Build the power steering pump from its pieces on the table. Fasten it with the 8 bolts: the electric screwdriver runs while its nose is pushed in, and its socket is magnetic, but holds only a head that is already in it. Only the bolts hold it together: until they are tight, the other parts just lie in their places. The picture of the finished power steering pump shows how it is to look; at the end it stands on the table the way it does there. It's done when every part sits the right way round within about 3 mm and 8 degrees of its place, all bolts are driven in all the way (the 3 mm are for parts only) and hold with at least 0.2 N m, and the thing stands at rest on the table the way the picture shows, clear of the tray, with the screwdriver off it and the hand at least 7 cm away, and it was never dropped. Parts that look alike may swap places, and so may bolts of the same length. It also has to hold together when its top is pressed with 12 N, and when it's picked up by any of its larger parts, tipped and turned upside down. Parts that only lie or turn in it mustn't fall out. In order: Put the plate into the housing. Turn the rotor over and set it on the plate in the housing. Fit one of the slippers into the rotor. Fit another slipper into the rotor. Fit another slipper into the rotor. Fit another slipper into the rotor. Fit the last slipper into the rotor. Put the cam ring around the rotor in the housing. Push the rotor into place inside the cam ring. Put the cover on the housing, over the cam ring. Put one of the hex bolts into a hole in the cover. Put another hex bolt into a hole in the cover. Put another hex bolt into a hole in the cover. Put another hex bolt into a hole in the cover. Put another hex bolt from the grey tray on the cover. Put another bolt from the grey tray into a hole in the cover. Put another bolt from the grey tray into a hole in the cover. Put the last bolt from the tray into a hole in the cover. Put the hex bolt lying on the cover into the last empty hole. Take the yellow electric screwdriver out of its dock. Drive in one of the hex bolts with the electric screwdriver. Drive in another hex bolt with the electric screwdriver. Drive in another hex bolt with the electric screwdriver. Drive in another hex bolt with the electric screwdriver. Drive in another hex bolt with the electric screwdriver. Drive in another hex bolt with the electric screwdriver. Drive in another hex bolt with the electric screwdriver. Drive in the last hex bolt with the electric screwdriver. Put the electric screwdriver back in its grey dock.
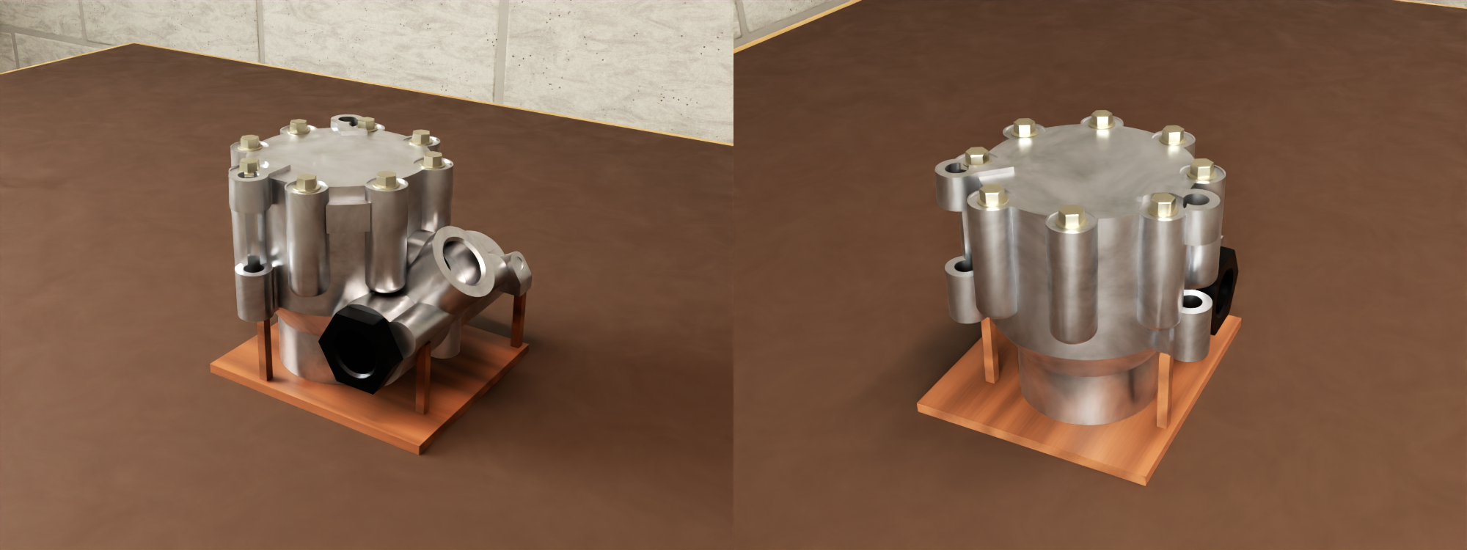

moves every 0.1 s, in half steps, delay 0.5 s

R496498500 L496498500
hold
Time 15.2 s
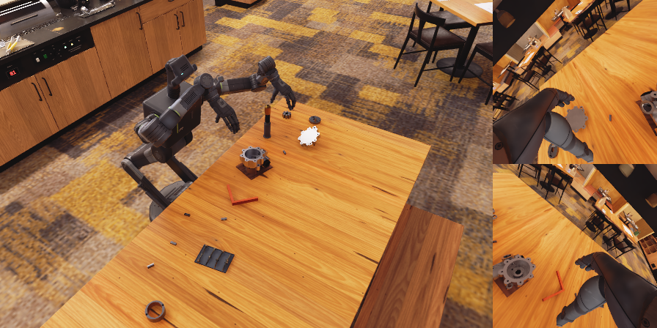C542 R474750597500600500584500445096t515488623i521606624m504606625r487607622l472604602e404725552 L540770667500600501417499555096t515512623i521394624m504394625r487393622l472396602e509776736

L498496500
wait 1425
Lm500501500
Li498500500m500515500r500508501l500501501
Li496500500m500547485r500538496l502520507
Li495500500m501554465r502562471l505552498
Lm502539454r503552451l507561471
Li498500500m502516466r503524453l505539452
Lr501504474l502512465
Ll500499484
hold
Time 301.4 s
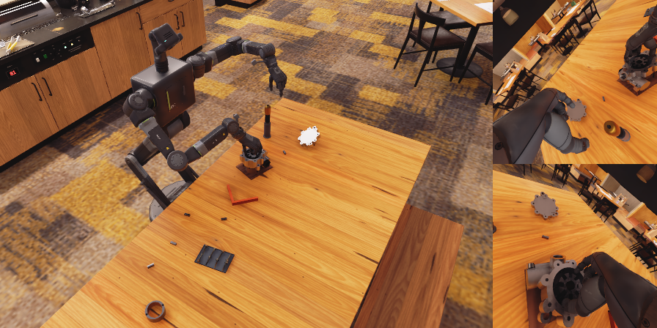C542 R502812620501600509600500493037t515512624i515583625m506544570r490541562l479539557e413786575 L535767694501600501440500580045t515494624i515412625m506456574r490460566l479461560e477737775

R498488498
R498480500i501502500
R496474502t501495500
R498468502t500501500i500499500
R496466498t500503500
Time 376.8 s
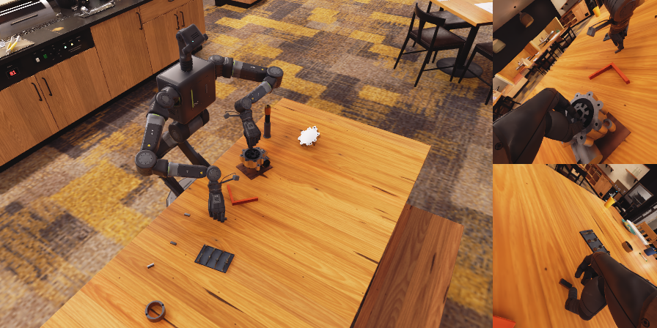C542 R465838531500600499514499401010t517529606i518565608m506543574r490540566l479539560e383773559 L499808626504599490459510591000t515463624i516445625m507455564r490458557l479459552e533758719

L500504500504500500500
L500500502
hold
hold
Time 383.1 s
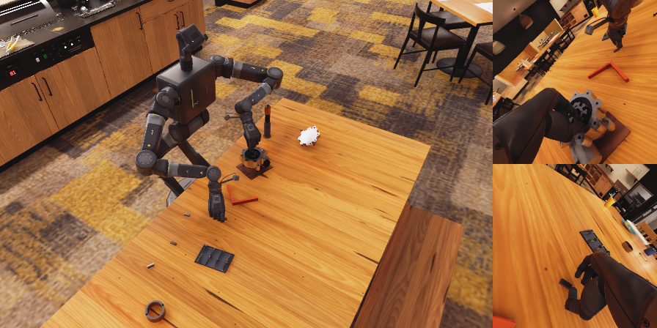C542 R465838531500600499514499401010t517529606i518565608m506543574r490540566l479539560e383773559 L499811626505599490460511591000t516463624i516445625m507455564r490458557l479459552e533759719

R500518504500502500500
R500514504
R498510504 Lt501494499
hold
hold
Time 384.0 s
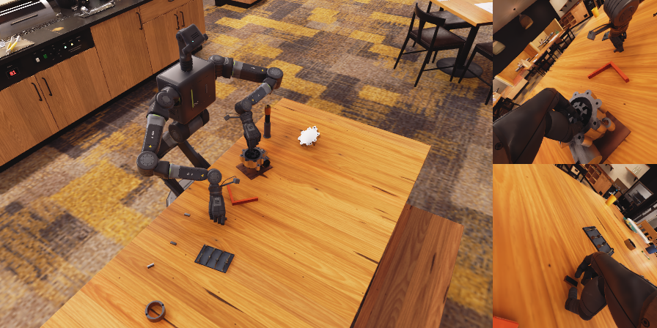C542 R465843532500600500513500401010t517529606i518565608m506543574r490540566l479539560e384776560 L499811626505599490460511591000t516463624i516445625m507455564r490458557l479459552e533759719

R500498502i501495500
Ri501495500
Rt500502500i500495500
Rt500499499i500499499
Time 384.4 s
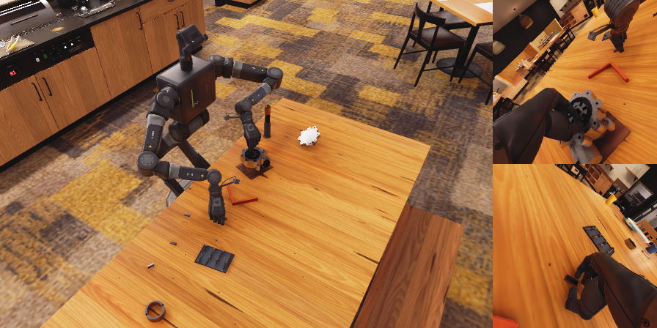C542 R465843532500600500513500401006t517531607i518562608m506543574r490540566l479539560e384776560 L499811626505599490460511591000t516463624i516445625m507455564r490458557l479459552e533759719

Rt501502498i501497498m500500498r500500498l500500498
Rt501505497i501495496m500500497r500500497
Rm500500497r500500497l501500497
Rt500506498i501494497m500500497r500500497
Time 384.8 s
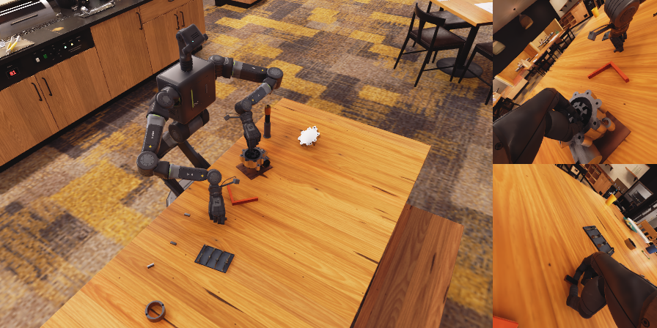C542 R465843532500600500513500401001t517534607i519557609m506543574r490540566l479539560e384776560 L499811626505599490460511591000t516463624i516445625m507455564r490458557l479459552e533759719

R500496502m500500497r500500497l501501497
Rm500500497r500500497
Rm500500497r500500497l500500498
Rm500500497r500501497l500500498
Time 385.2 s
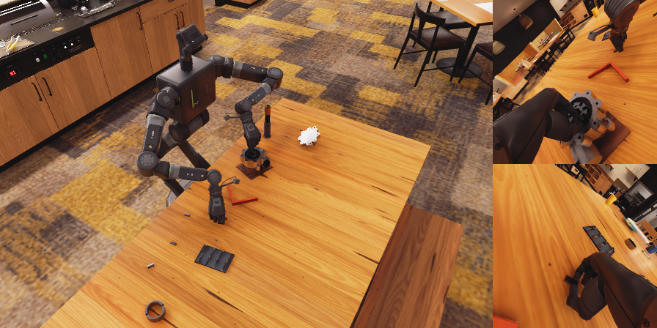C542 R465844532500600500513500401000t518534606i519556608m506543572r490540564l479539558e384776560 L499811626504599490460511591000t516463624i516445625m507455564r490458557l479459552e533759719

Rm500500497l500500498
Rm500500497r500501498l500501498
Rm500501498r500501498
Rm500501498l500501499
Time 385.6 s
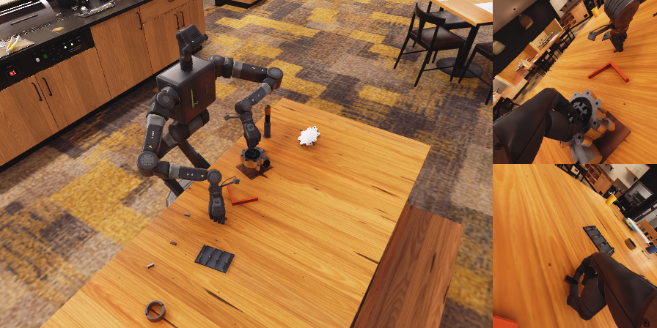C542 R465843532500600500513500401000t518535606i519556608m507543568r490540560l479540555e384776560 L499811626505599490460511591000t516463624i516445625m507455564r490458557l479459552e533759719

Rr499501499
Rm500501499r499501499l500501499
hold
hold
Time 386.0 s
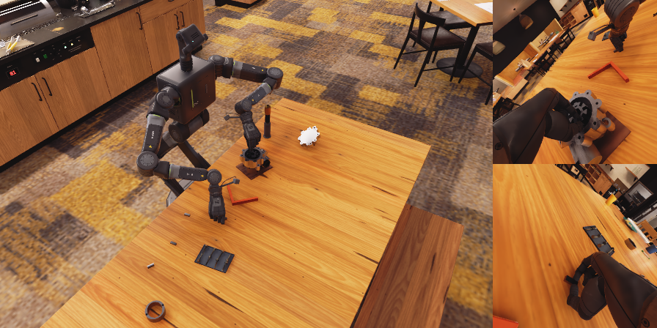C542 R465843532500600500513500401000t517535606i519556608m507544564r490542557l479541552e384776560 L499811626505599490460511591000t516463624i516445625m507455564r490458557l479459552e533759719

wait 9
Lt500494498
hold
hold
Lt501494498
hold
hold
hold
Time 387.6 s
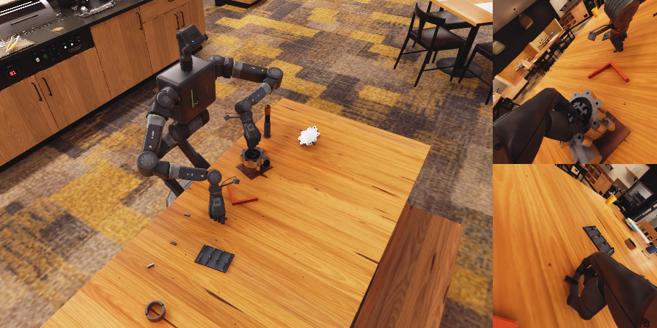C542 R465843532500600500513500401001t517535606i519556608m507545563r490543556l478542551e384776560 L499811626505599490460511591000t515463624i516445625m507455564r490458557l479459552e533759719

hold
Ri501493496
hold
hold
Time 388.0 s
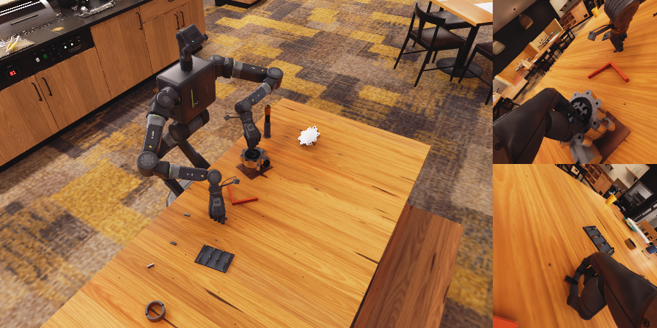C542 R465843532500600500513500401001t517535606i519556608m507545563r490543556l478542551e384776560 L499811626505599490460511591000t515463624i516445625m507455564r490458557l479459552e533759719

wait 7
Li501505498
hold
hold
hold
hold
hold
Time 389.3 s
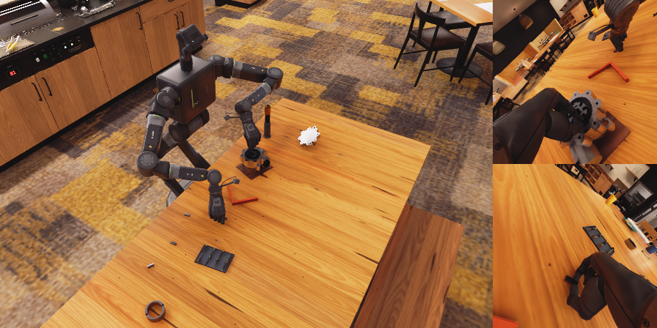C542 R465843532500600500513500401001t517535606i519556608m507545563r490543556l478542551e384776560 L499811626505599490460511591000t515463624i516445625m507455564r490458557l479459552e533759719

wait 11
Rt501505498
hold
hold
hold
Lt502494498
hold
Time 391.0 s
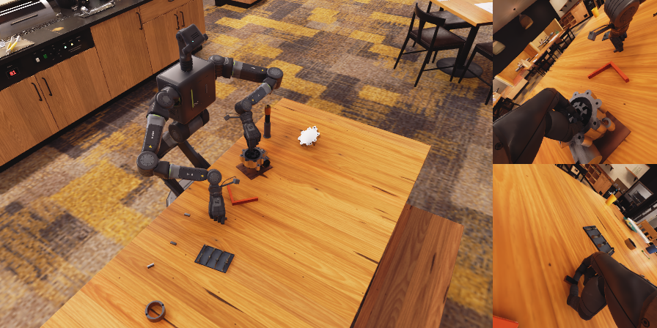C542 R465843532500600500513500401001t517535606i519556608m507545563r490543556l478542551e384776560 L499811626505599490460511591000t515463624i517444625m507455564r490458557l479459552e533759719

hold
hold
Lt500495499
hold
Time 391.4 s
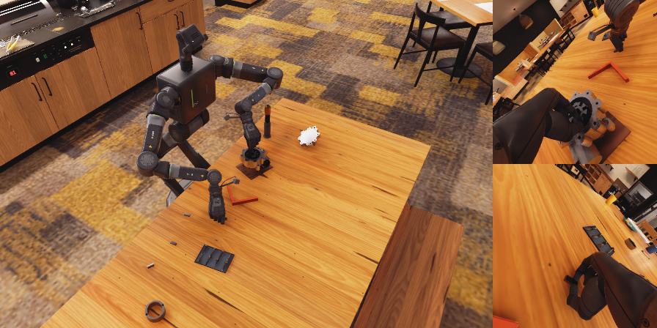C542 R465843532500600500513500401001t518535606i519556608m507545563r490543556l478542551e384776560 L499811626505599490460511591000t516462624i517444625m507455564r490458557l479459552e533759719

hold
Li500505499
R500494502 Lt500498499i500502499
R500490504 Lt500501500i501500500
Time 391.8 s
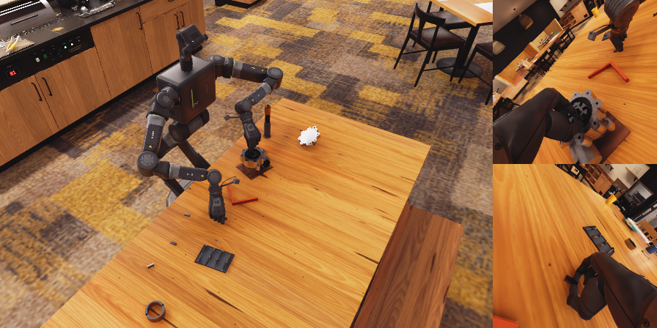C542 R465843532500600500513500401001t518535606i519556608m507545563r490543556l478542551e384776560 L499811626505599490460511591000t516462624i517444625m507455564r490458557l479459552e533759719

R498484504 L500494502t500501500i500499500
R498478504 L500490502t500502500i500498500e502486498
R498470502 L500482502t500502500i499497500
R500464502 L500474502t500505500i499495500m500500501
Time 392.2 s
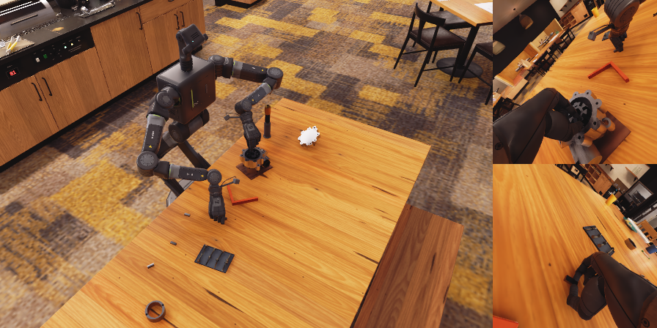C542 R465843532500600500513500401001t518535606i519556608m507545563r490543556l478542551e384776560 L499811626505599490460511591000t516463624i516444625m507455564r490458557l479459552e533759719

R500456502e496478492 L500468502t500505500i499495500m500501505r500501504l500501503
R500448504 L500466502m500503505r500502506l500501505
R509452518502494498500 L506468504498496506500i500498500m500500503r500502506l500501505
R520464539506490492500 L514476507493492512500i500499500m500500502r500501505l500501504
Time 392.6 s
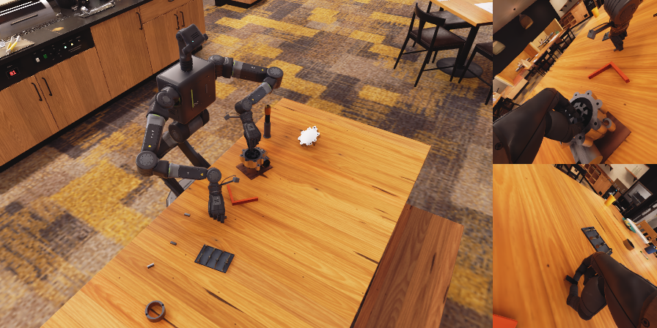C542 R465840532500600499513499401001t518535606i519556608m507545563r490543556l478542551e383774559 L499809626505599490460511591002t515465624i516442625m507455564r490458557l479459552e533757719

R533472560509484488500 L526480509489488520500m500500502r500500503
R541470570511482486500 L532478509487486523500m500500502
R546466578513478485500 L536476510485484527500m499500502
R548466582513478483500 L536474510485482527500m499500502
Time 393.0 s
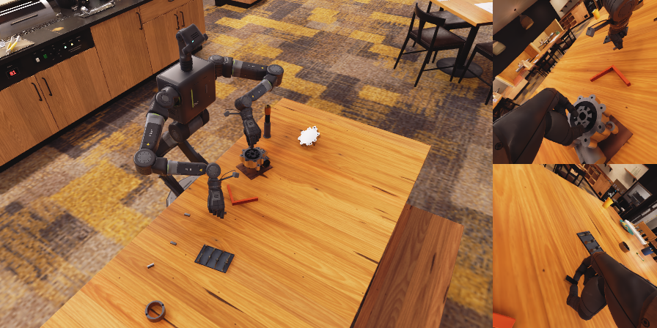C542 R465831533500600500514500401001t518535606i519556608m507545563r490543556l478542551e382770558 L499803625504599489460511591008t515470624i515437625m507457569r490460563l479460557e533754719

R548466584513476483500e510500498 L536476510485482529500m500500502
R548468584513476483500 L536476510485482529500m500500502
R548466584513476483500 L538476510483482529500
R548466586515478481500 L540476510483482529500
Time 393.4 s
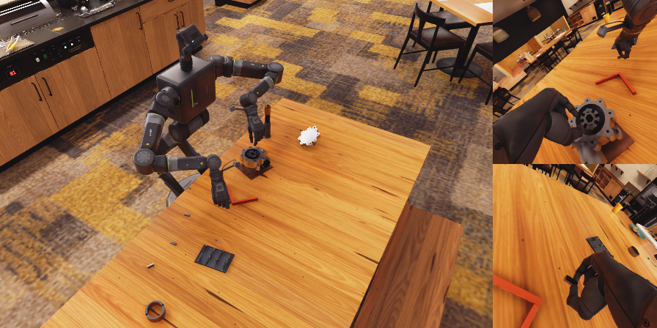C542 R473826546509599507526505404001t518534606i519556608m507545563r490543556l478542551e383770558 L504799626490598481450511586009t515470624i515436625m506457571r490460566l479461559e534755728

R550466586515478481500 L538474510483482529500
R550466584513478483500 L536474510485482529500e494498538
R552466583513476483500e536510504 L536476510485482529500
R554464585513476483500 L536474510485482529500
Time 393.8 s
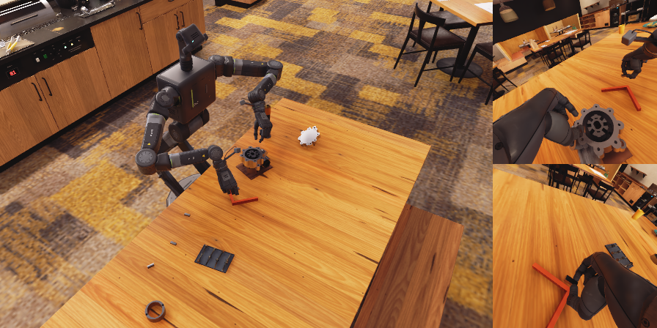C542 R483820562518597518542509410001t518534606i519556608m507545563r490543556l478542551e386771558 L511794627474592469438509578009t515470624i515436625m506457574r490460566l479461559e533757737

R554466585513476483500 L534476510483482529500
R554464585513478481500 L530480507485482527500
R550466584513478481500 L516496495487484523500
R546468584513478483500e544514510 L495514476491490516500
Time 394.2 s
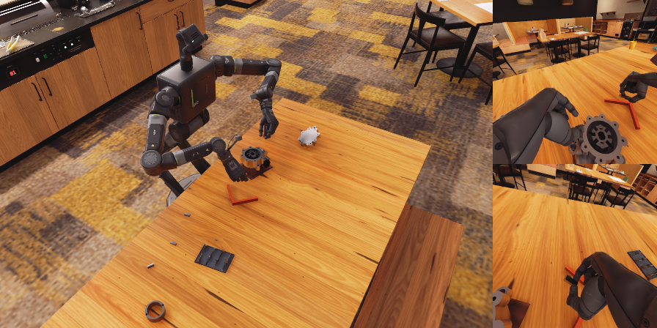C542 R493813579526592530557511418001t518534606i519556608m507545563r490543556l478542551e392774559 L518789628462581456427503569009t515470624i515436625m506457574r490460566l479461559e532757745

R543470576513478485500 L481528467496496508500
R539472566513482485500 L479528469
R533474556511484486500 L485518481
R526480545506488490500
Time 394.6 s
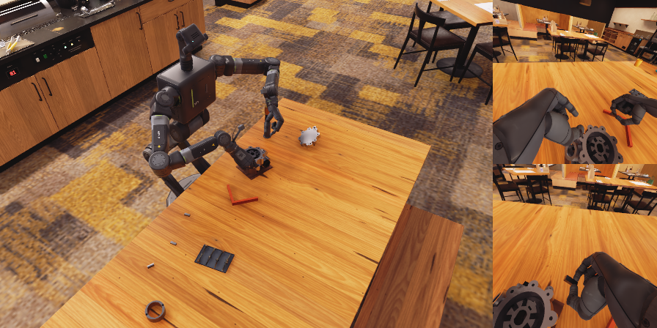C542 R504806597531585542570510429001t518534606i519555608m507545563r490543556l478542551e401778561 L524785629454568443420495559009t515470624i515436625m506457574r490460566l479461559e530759750

R515486529
R505494514502498496500 L498498502
hold
hold
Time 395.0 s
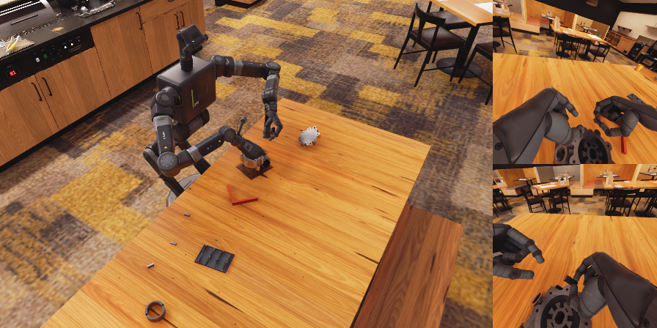C542 R513801611533578553579508440001t518534606i519555608m507545563r490543556l478542551e408780563 L521791623452565441419493558009t515470624i515436625m506457574r490460566l479461559e530764745

hold
R498498500
hold
hold
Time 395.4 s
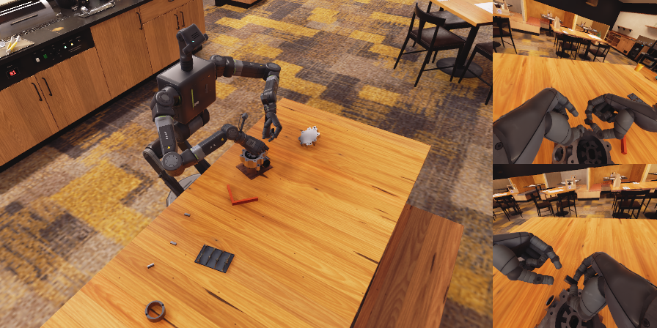C542 R515799614533576555581506442001t518534606i519555608m507545563r490543556l478542551e411781564 L520791623452565441419494558009t515470624i515436625m506457574r490460566l479461559e530765744

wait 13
Rt500505498
hold
hold
hold
hold
hold
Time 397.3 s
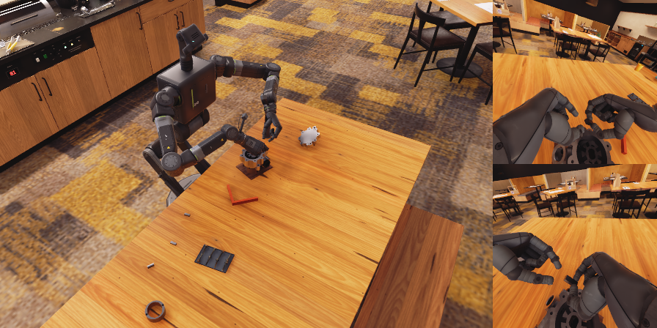C542 R515799614534576555581506442001t518534606i519555608m507545563r490543556l478542551e411781564 L520791623452565441419494558009t515470624i515436625m506457574r490460566l479461559e530765744

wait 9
L492500494498500502500
L485502485
L479506479498500502500
L479508479
L483510483
L487508487
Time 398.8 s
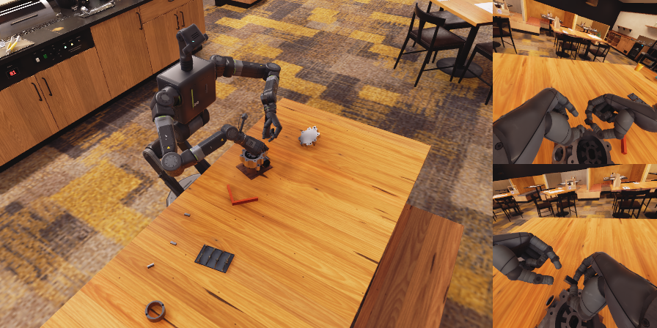C542 R515799614534576555581506442001t518534606i519555608m507545563r490543556l478542551e411781564 L520791622452565440419494558009t515470624i515436625m506457574r490460566l479461559e530765744

L490504494
hold
hold
hold
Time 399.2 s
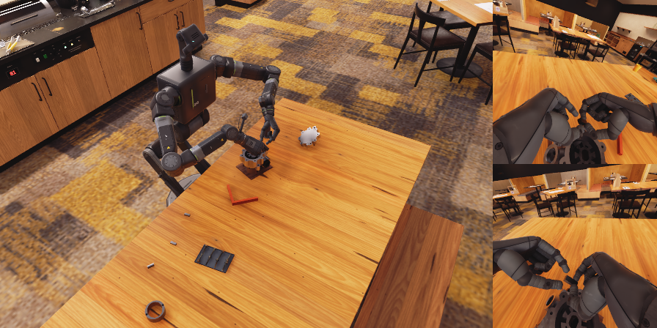C542 R515799614534576555581506442001t518534606i519555608m507545563r490543556l478542551e411781564 L517793618452564440419493558009t515470624i515436625m506457574r490460566l479461559e530768740

Lt500496500i500504500
hold
Lt499496500i500504500
Lt499496500i500504500
Lt500496500i501504500
Lt500496500i500505500
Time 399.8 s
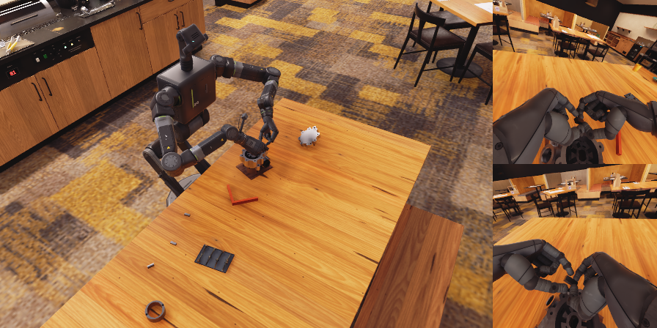C542 R515799614534576555581506442001t518534606i519555608m507545563r490543556l478542551e411781564 L516793617452564440419493558009t515470624i515436625m506457574r490460566l479461559e530769739

Lt500498499i500503499
Lt501494498i501507498m500500498r500500498l500500499
Li501507497m500500497r500500497l500500497
Lt501492498i501508498m500500497r500500497
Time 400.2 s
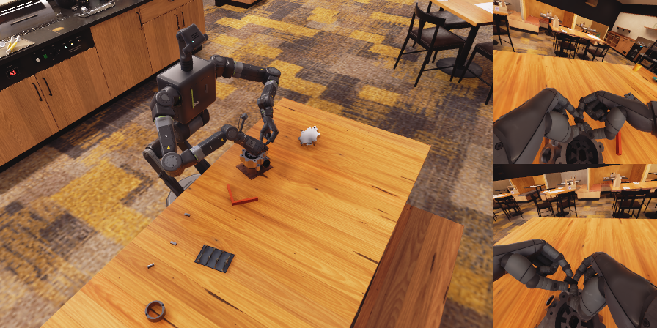C542 R515799614534576555581506442001t518534606i519555608m507545563r490543556l478542551e411781564 L516793617452564440419493558001t515465624i516441626m506457574r490460566l479461559e530769739

Lm500500497r500500497l500500497
Lm500500497r500500497
Lm500500497r500500497l500499498
Lm500500497r500499497l500499498
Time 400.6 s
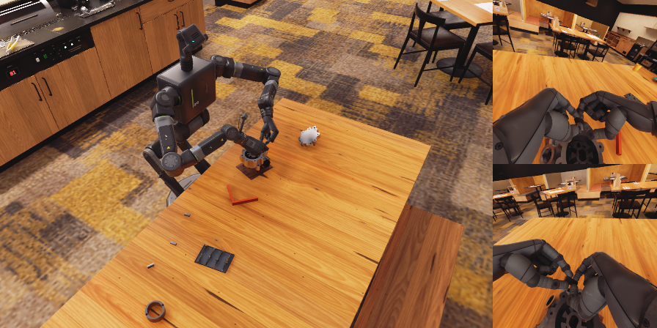C542 R515799614534576555581506442001t518534606i519555608m507545563r490543556l478542551e411781564 L516793617452564440419493558000t515464624i516443626m506457573r490460565l479461559e530769739

Lm500500497
Rt500506497 Lm500500497l500499498
Lm500499498r500499499
hold
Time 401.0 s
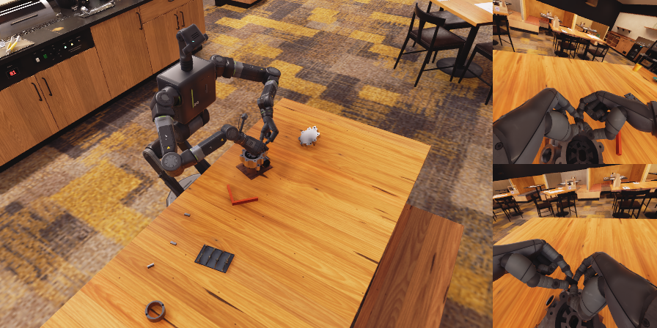C542 R515799614534576555581506442001t518534606i519555608m507545563r490543556l478542551e411781564 L516793617452564440419493558000t515464624i516443626m506456569r490460560l479461555e530769739

hold
hold
hold
hold
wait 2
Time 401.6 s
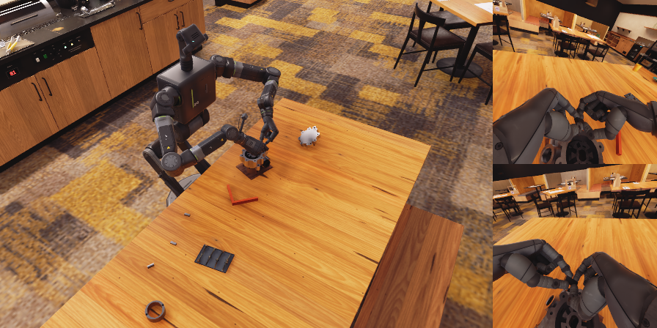C542 R515799614534576555581506442001t517534606i519555608m507545563r490543556l478542551e411781564 L516793617452564440419493558000t515464624i516443626m506455565r490458558l479459552e530769739

Li501508497
hold
Lt500493498
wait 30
Rt500503499i500497499
Rt501500500i500499500 Li501507498
R498496502t500499500i500501500
Rt500498500i500502500 Lt501493498
R496494498t500497499i500503499
R492492492t500497500i500503500
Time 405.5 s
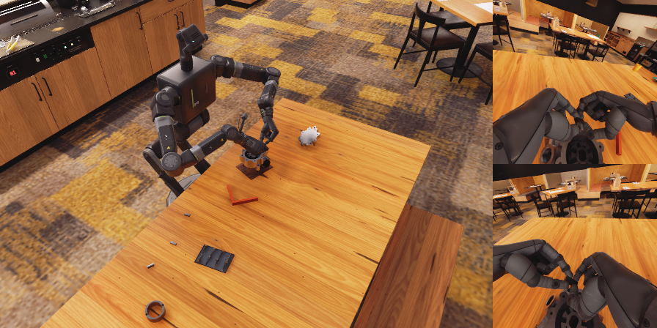C542 R515799614534576555581506442001t517534606i519555608m507545563r490543556l478542551e411781564 L516793617452564440419493558000t515464624i516443626m506455565r490458558l479459552e530769739

R487484481t500495501i499508500m500499504r500500503l500499503 L500496504
R477476471t500498500m500498507r500499504 L504492508
R472466463m500498507r500498507l501498506 L511482517e503478516
R472458463m500500506l500499503 L519472525
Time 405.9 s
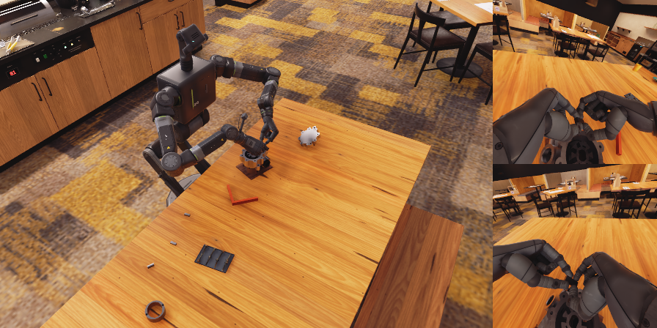C542 R515799614534576555581506442004t517532606i519558608m507545563r490543556l478542551e410781564 L516793617452564440419493558000t515464624i516443626m506455565r490458558l479459552e530769739

R472460461496498502500m500500505r500501503l500500503 L515472525502502496500
R468468460492494504500r500500502l500500502 L499486516508504490500
R458474454486492505500r500500502 L480500505517508485500
R449476444482490505500e447454480 L468506499521510479500
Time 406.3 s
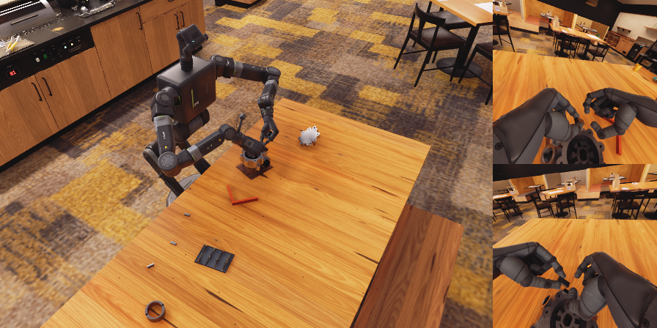C542 R511795609534576555581506442010t517529606i518565608m507543569r490541560l478540555e406778561 L517792619452564440419493558000t515464624i516443626m506455565r490458558l479459552e530767740

R441474435480488507500r500499501l500500501 L462508498525512475500
R437472429480486507500 L462508500525512473500
R435468431478486509500l501499501 L460508500525514473500
R433464431478486509500 L460510498527514471500
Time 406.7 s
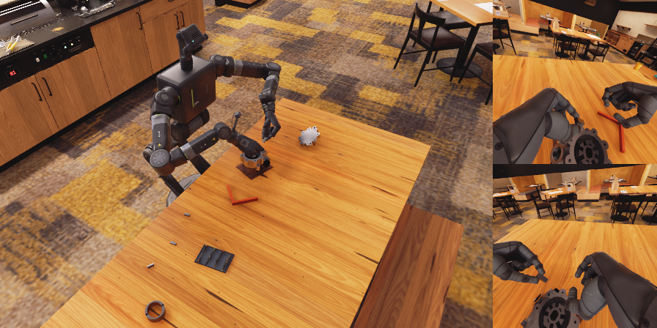C542 R505789601531580552583505444010t518529606i518566608m507543574r490541565l478540558e399772558 L518790622454569444420495560000t515464624i516443626m506455565r490458558l479459552e531763742

R435464435478486509500 L462510498527512471500e505468436
R437466435478486509500 L462510498527512471500
R435466433478486509500 L460510498525514473500
R435468431478488509500 L460512498525514473500
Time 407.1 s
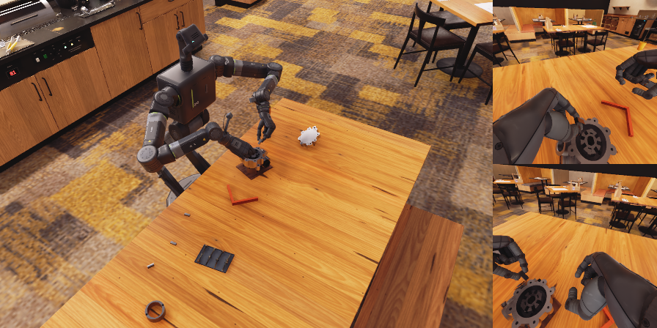C542 R493784587523588543587501451010t517529606i518566608m507543574r490540566l478540559e387762555 L511793622463584461425498566000t515464624i516443626m506455565r490458558l479459552e533759734

R433468429478488507500 L458514498527512473500
R433470429476486507500 L458512500527512471500
R433472431478486509500 L460512500525512473500e483470425
R435470433478486509500 L466514502521512477500
